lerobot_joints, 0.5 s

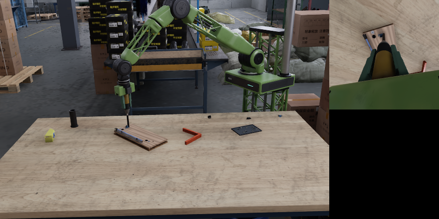R joints 2 54 81 3 46 -107, 997 -19 151, -2 3 -100, -97 -24 1, 34. Torso joints 700. Base. Camera 1691 1682 845, -45 -81 -37, -87 50 -3
{"j1.pos": 1.7, "j2.pos": 54.1, "j3.pos": 81.2, "j4.pos": 3.1, "j5.pos": 45.8, "j6.pos": -107.3, "grip.pos": 32, "t1.pos": 699.7, "forward.pos": 0.0, "left.pos": 0.0, "turn_left.pos": 0.0}

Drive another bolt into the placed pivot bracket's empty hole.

{"j1.pos": 3.5, "j2.pos": 53.1, "j3.pos": 83.7, "j4.pos": 10.0, "j5.pos": 42.2, "j6.pos": -114.5, "grip.pos": 22, "t1.pos": 699.8, "forward.pos": -0.1, "left.pos": 0.1, "turn_left.pos": 0.0}
